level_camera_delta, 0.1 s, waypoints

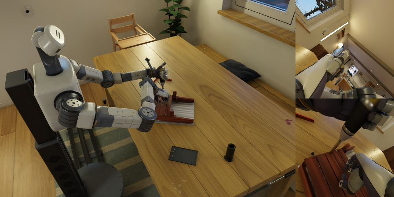R 31 969 1144, 0 100 1, 94 0 35, 6, tips 18 32 106, 18 62 108, 7 44 74, -10 40 66, -21 39 60. L 23 775 1178, -15 -24 -96, -94 32 7, 0, tips 69 -93 80, 22 -49 86, 5 -43 81, -11 -41 78, -29 -44 74. Base. Camera 1037, -4 63 78, 100 7 0

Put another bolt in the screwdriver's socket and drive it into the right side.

R501500499500500500501t501500500i500500500m500500499r500500500l500501499 L500504502500501500500t496498500i500501497m500500495r500499497l500500498 B500499500
